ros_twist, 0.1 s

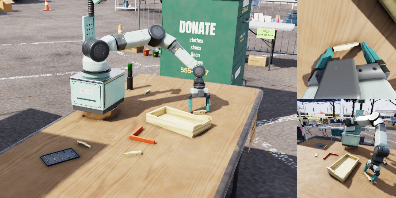R 513 263 22, 11 -17 -98, -84 -55 0, 94. Camera 987 -1631 770, -37 87 -34, 92 39 2

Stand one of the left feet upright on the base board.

twist: {linear: {x: 0.000, y: -0.004, z: -0.010}, angular: {x: 0.00, y: 0.00, z: 0.00}}
gripper: {position: 0.094}
